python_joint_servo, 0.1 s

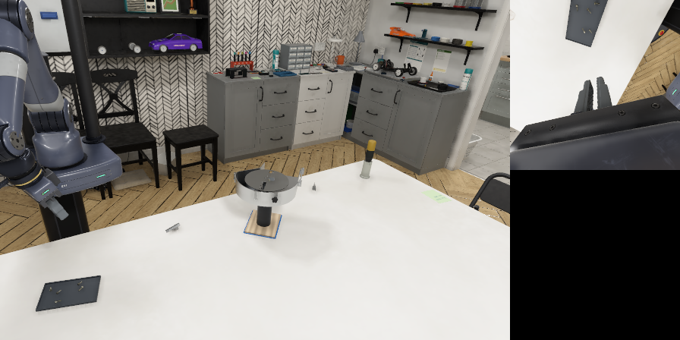R joints 24 38 87 19 67 -134, 470 -107 256, -5 34 -94, -98 -19 -2, 10. Torso joints 585. Base. Camera 1311 -231 776, -65 60 -46, 66 75 5
arm.servo_j([0.411, 0.669, 1.518, 0.331, 1.172, -2.333])
arm.gripper.move(0.010)
torso.move(0.585)
base.move(0.000, 0.000, 0.000)

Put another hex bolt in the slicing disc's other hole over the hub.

base.move(-0.007, -0.034, 0.000)
